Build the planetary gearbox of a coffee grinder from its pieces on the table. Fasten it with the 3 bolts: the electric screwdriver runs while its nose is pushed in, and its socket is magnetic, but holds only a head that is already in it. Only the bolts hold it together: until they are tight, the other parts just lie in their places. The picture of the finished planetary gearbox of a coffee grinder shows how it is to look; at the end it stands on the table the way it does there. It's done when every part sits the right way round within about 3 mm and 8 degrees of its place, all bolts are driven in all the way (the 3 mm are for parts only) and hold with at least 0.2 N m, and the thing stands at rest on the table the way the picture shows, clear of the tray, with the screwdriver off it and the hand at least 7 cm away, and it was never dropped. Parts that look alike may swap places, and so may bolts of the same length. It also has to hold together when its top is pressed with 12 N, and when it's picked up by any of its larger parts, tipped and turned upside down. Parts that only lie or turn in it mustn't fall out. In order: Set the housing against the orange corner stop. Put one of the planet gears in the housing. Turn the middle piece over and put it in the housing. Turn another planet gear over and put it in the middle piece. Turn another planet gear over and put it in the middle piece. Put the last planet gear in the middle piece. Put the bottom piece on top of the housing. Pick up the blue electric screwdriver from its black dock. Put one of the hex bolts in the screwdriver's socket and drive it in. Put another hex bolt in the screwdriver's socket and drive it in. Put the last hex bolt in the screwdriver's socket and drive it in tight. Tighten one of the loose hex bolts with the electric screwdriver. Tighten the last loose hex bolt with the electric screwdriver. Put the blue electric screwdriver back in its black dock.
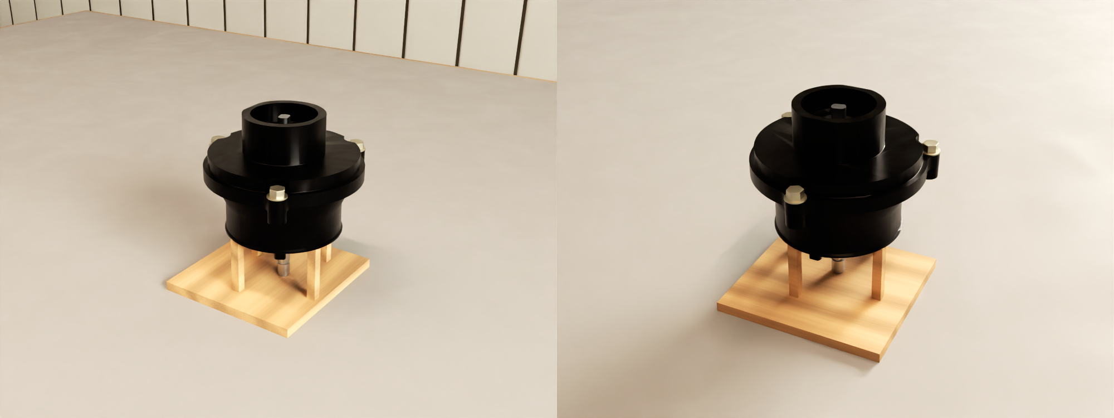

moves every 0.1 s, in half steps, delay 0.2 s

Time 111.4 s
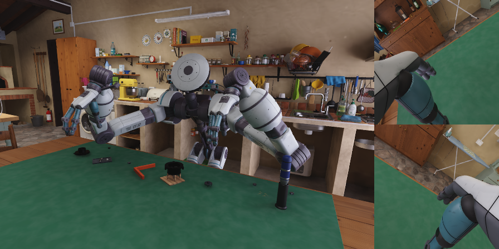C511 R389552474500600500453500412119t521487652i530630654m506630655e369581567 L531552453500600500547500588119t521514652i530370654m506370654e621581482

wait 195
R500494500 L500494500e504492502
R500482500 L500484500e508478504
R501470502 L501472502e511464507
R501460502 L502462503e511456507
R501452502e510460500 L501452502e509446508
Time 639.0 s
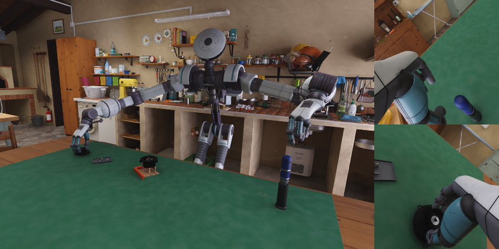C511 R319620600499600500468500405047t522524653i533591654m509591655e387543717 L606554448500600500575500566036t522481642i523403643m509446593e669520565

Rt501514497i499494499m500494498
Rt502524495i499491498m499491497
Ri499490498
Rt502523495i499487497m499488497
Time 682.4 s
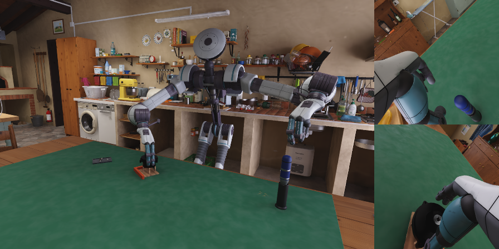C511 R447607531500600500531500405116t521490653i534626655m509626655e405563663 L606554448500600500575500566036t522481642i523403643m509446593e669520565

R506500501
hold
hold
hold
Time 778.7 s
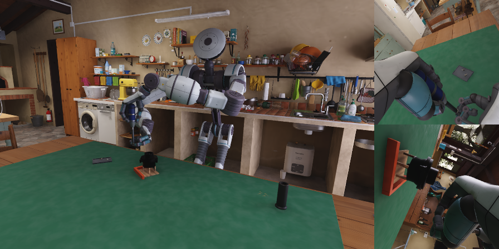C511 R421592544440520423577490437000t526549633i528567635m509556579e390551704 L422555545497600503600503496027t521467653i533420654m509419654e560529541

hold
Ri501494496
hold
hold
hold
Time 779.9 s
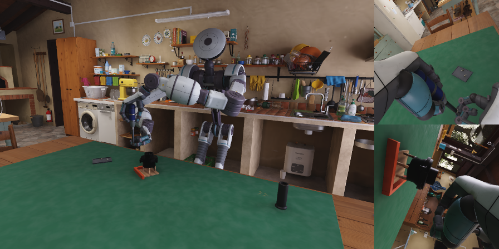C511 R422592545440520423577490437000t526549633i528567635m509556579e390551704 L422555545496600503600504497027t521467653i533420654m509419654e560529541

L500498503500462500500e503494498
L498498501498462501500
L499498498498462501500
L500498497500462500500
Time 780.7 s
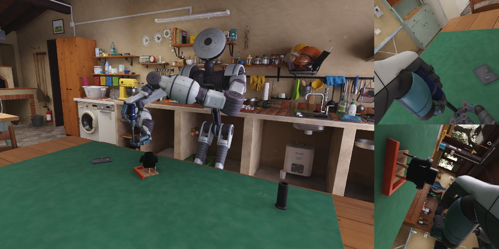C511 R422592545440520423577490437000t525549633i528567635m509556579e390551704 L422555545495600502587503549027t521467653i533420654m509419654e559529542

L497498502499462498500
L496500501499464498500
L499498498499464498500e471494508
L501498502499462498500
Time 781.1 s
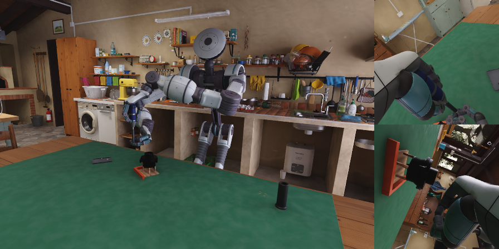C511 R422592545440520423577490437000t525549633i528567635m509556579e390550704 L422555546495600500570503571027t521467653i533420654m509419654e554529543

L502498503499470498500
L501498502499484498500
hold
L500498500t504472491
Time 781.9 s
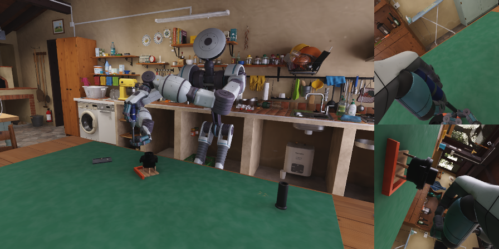C511 R422592545440520423577490437000t525549633i528567635m509556579e390551704 L422555545496600499548503588027t521467653i533420654m509419654e547528545

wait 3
Lt503472491
hold
L501496502
hold
L500494500
hold
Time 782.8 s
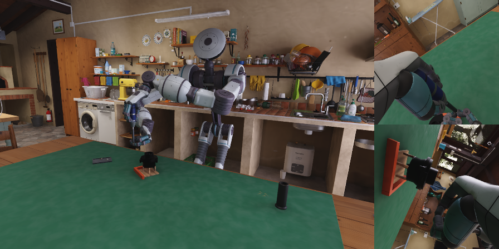C511 R422592545440520423577490437000t525549633i528567635m509556579e390551704 L422555546496600499548503588027t521467653i533420654m509419654e547528545

hold
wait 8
L501494502
L501490502t502472491
L500482500
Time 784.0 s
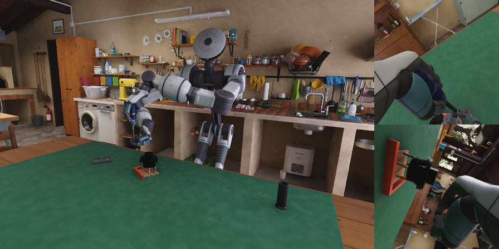C511 R422592545440520423577490437000t525549633i528567635m509556579e390550704 L422555545496600499548503588027t521467653i533420654m509419654e547528545

L500472500
L500466500e498478494
R500500500 L501464502
L503468500
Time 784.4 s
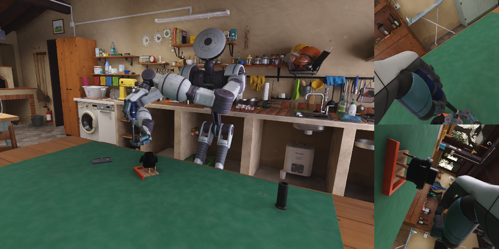C511 R422592545440520423577490437000t525549633i528567635m509556579e390550704 L422552545496600499548503588027t521467653i533420654m509419654e547526545

L500476500
L500488500
hold
hold
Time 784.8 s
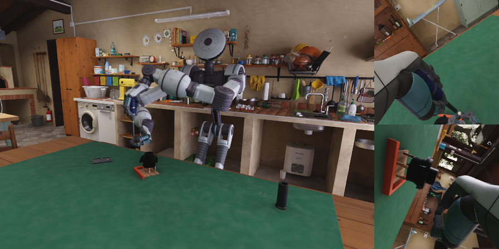C511 R421592544440520423577490437000t525549633i528567635m509556579e390551704 L422545545496600499548503588027t521467653i533420654m509419654e546523544

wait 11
Lt503472492
hold
hold
Lt503472491
hold
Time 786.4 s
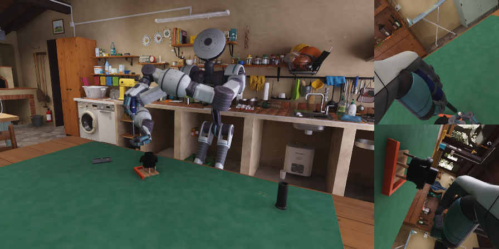C511 R421592544440520423577490437000t525549633i528567635m509556579e390551704 L422545545496600499548503588027t521467653i533420654m509419654e546523544

hold
hold
Rt499504498
hold
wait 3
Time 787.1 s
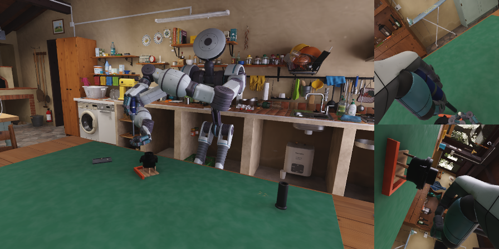C511 R422592544440520423577490437000t525549633i528567635m509556579e390551704 L422545545496600499548503588027t521467653i533420654m509419654e546523544

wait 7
L501500502
L501506502
L500510503
L498510501
L498508501
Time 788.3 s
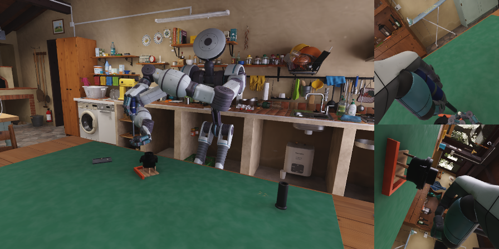C511 R422592544440520423577490437000t525549633i528567635m509556579e390551704 L422546546496600499548503588027t521467653i533420654m509419654e546523544

L498508501
Rt500504499 L500508503
L501508502
L500508500
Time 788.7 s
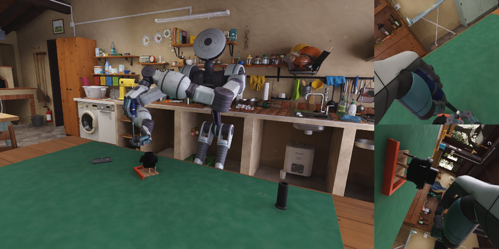C511 R421592544440520423577490437000t525549633i528567635m509556579e390551703 L422549546496600499548503588027t521467653i533420654m509419654e546525545

L500508500
L500508503
L500508503
L500508503
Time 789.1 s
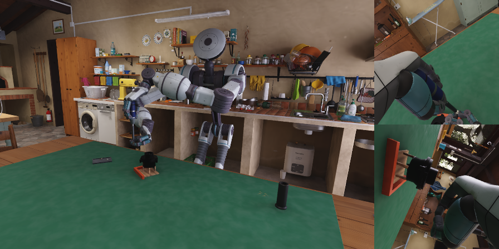C511 R422592544440520423577490437000t525549633i528567635m509556579e390551703 L422551546496600499548503588027t521467653i533420654m509419654e546526545

L500508500
hold
L500502497e504496499
L500502497
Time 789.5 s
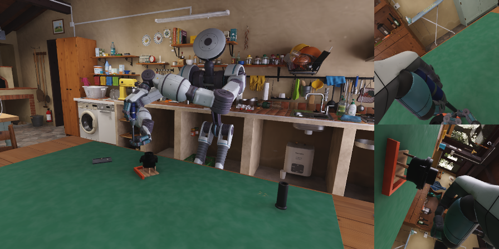C511 R421592545440520423577490437000t525549633i528567635m509556579e390551704 L422553546496600499548503588027t521467653i533420654m509419654e546528545

hold
L503502500
L502500499
hold
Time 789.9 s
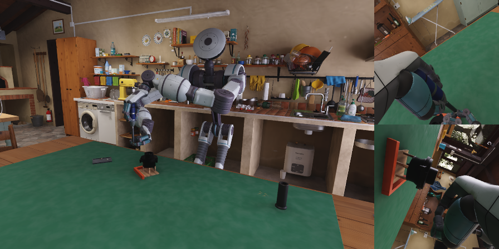C511 R421592544440520423577490437000t525549633i528567635m509556579e390550704 L422554546496600499548503588027t521467653i533420654m509419654e547527545

L500500500
L500500500
L500502500
L500502500
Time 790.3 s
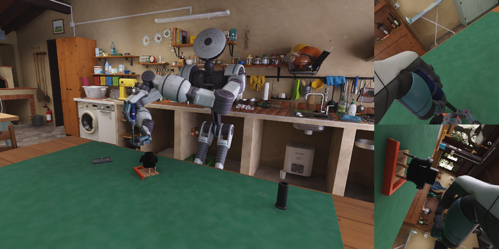C511 R422592544440520423577490437000t525549633i528567635m509556579e390551704 L422555545496600499548503588027t521467653i533420654m509419654e547528545

L500496500
hold
hold
L501498502
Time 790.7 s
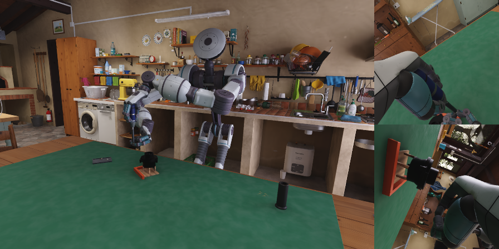C511 R421592544440520423577490437000t525549633i528567635m509556579e390551704 L422555545496600499548503588027t521467653i533420654m509419654e547528545

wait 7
L500498500
L500500500t504472491
hold
hold
Lt503472491
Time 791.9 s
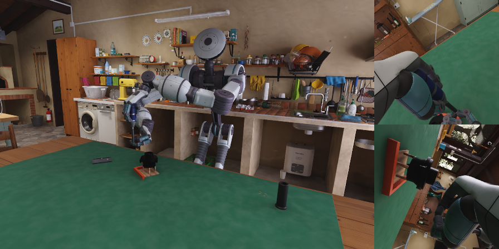C511 R421592545440520423577490437000t525549633i528567635m509556579e390551704 L422555545496600499548503588027t521467653i533420654m509419654e547528545

hold
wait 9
L502498499500508500500
L503498498500524500500
L503500500500534500500
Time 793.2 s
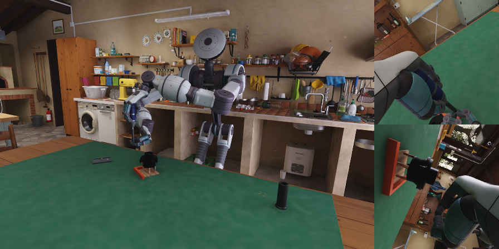C511 R421592544440520423577490437000t525549633i528567635m509556579e390551704 L422555545496600499549503587027t522467653i533420654m509419654e547528545

L501500502501538502500
L500500500501538502500
L499498498501538502500t502472491
L497500500500538500500e525496490
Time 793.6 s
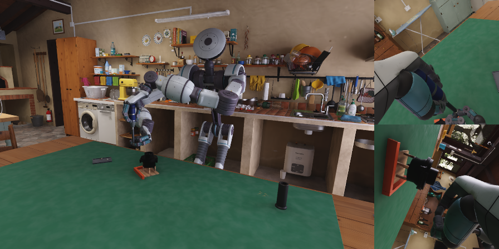C511 R422592544440520423577490437000t525549633i528567635m509556579e390551704 L422555545496600500568503573027t522467653i533420654m509419654e552528544

L499500498500538500500
L503500500501538502500
L504498502501538502500
L504500502501538502500m499512496
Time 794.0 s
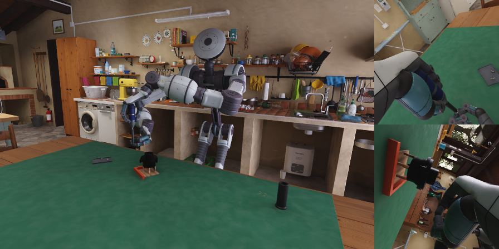C511 R421592544440520423577490437000t525549633i528567635m509556579e390551704 L421555545497600500586503551027t521466653i533420654m509419654e557528542

L500500503501538502500
L498500501501536502500e506496498
L499500498501536502500
L499498498500538500500i499513496
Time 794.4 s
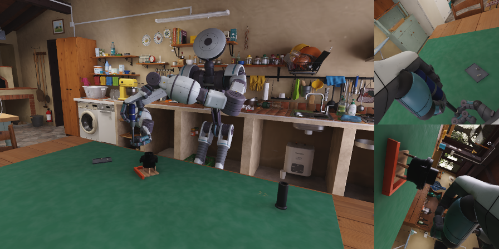C511 R422592544440520423577490437000t525549633i528567635m509556579e390551704 L422555546496600501597503525027t521466653i533419654m509419654e560529541

L502500499502538499500
L502498499503530500500
L503500500501514502500
hold
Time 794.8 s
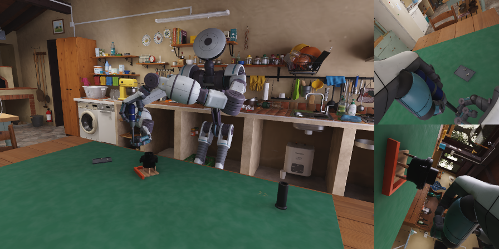C511 R422592544440520423577490437000t525549633i528567635m509556579e390551704 L422555545497600503600503499026t521466653i534420654m509419654e560528541

Lm500513495
hold
hold
hold
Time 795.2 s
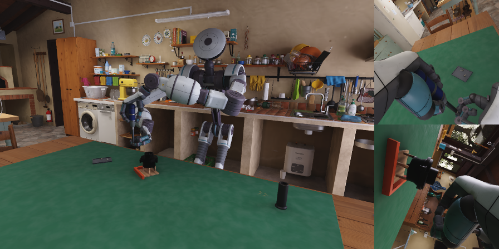C511 R422592545440520423577490437000t525549633i528567635m509556579e390551704 L422555546496600503600504495026t521466653i534420654m509419654e560528541

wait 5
L500498500500488500500
L503496500500472500500
L501496502500464500500t503472491e508492497
L500498503500462500500
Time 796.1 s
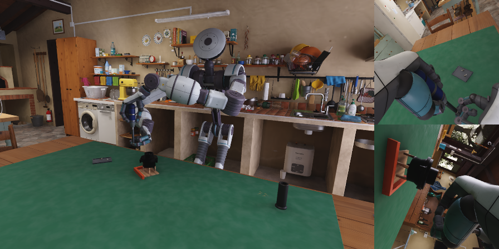C511 R421592544440520423577490437000t525549633i528567635m509556579e390551704 L422555545496600503600504499026t521466653i534420654m509419654e560528541

L497498502500462500500
L497498500500462500500i497513496
L498494497500464500500
L500494497499464498500e490492500
